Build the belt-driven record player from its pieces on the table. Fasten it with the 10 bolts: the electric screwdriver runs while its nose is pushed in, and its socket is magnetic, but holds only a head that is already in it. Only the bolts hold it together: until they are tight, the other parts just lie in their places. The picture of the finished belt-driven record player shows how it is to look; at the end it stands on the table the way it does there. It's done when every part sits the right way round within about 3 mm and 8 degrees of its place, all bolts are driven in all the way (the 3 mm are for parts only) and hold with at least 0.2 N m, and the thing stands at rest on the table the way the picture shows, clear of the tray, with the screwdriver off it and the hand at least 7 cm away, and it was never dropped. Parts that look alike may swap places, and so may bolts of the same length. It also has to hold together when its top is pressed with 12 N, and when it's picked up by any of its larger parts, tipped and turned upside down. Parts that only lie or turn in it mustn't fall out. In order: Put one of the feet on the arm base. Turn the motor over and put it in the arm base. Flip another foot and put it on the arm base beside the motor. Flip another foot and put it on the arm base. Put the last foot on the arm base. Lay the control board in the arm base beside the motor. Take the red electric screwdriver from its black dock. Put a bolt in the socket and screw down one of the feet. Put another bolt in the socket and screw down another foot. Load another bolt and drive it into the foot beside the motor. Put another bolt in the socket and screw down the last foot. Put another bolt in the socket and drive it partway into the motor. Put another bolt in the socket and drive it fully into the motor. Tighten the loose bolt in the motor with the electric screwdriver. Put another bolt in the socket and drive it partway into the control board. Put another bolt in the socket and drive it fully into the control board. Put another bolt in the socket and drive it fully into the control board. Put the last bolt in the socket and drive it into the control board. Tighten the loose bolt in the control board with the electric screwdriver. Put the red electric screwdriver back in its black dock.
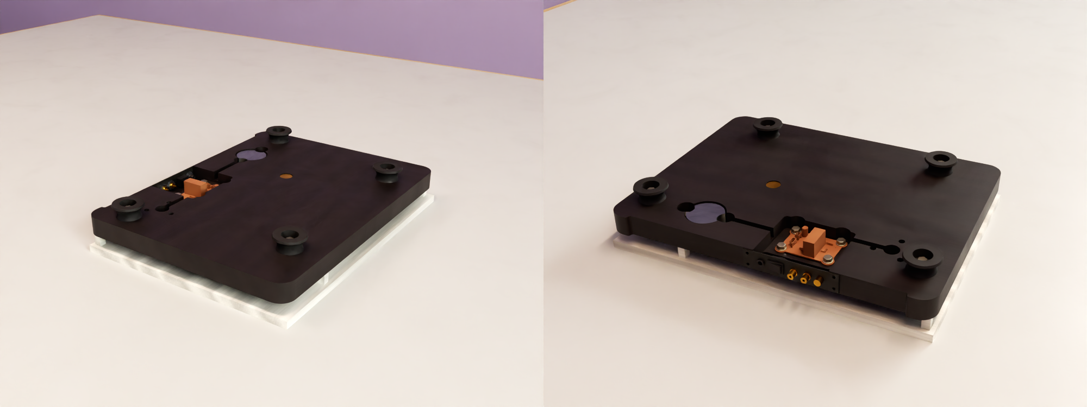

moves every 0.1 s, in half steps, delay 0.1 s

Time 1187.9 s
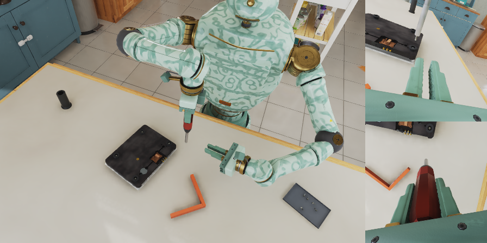C551 R508664386500600500521500598029e460626439 L538702380419523554550480584010e649679382

R421522461 L599514457531476429500
R422522459 L600514459529472429500
R424522458 L600514459526466431500
R426524462 L600510459523460430500
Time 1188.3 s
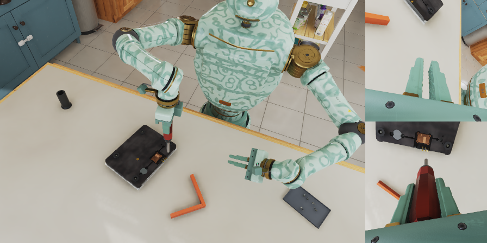C551 R489671376501600501521499598029e457628440 L562706369430555546506441581010e661665383

R431530468 L603508455520456433500e537440511
R437536474 L606508452517452437500
R458530483 L606508454513448438500
R480520493 L605508456512444439500
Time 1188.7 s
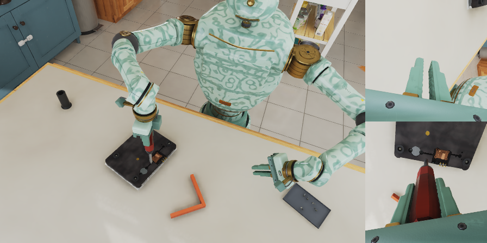C551 R476678371500600500521499598029e457632440 L584708359449579533450441564010e669654386

R495506498 L605510455507440443500
R500500500 L606512452503438445500
L608512451498436449500
R501498502 L608512451495434450500
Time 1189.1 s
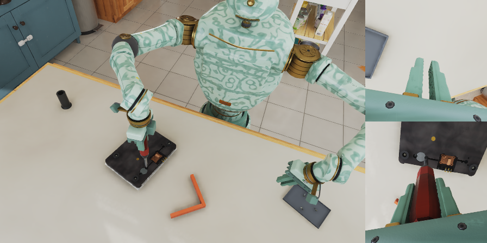C551 R475680370500600500521500598029e456633440 L607710349472594517410468528010e674650390

L606514452490434454500
L601520452488436460500
L587534460487450469500
L567546468489466479500
